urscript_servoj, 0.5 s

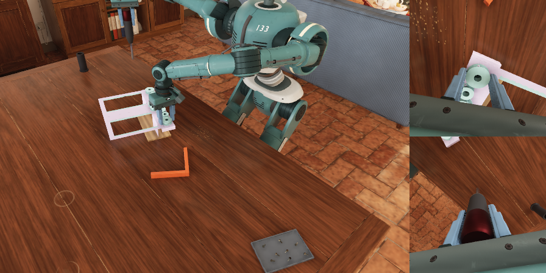R joints 136 80 -109 93 -81 116 -47, 371 -489 1074, 0 0 -100, 87 -50 0, 38. L joints 99 -2 -114 70 -72 71 150, 485 -59 845, -1 0 -100, 99 -12 -1, 40. Torso joints 330. Base. Camera 1013 755 1554, -52 -57 -64, -76 65 2
servoj([2.3692, 1.4037, -1.9088, 1.6244, -1.4142, 2.0180, -0.8158]) # right
rq_move(168) # right
servoj([1.7281, -0.0406, -1.9895, 1.2173, -1.2592, 1.2389, 2.6238]) # left
rq_move(163) # left
set_torso([0.330])
set_base([0.000, 0.000, 0.0000])

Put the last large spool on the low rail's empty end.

servoj([2.3708, 1.4018, -1.9072, 1.6221, -1.4118, 2.0214, -0.8143]) # right
rq_move(191) # right
servoj([1.7284, -0.0389, -1.9904, 1.2191, -1.2597, 1.2398, 2.6244]) # left
rq_move(128) # left
set_base([0.000, 0.000, 0.0001])
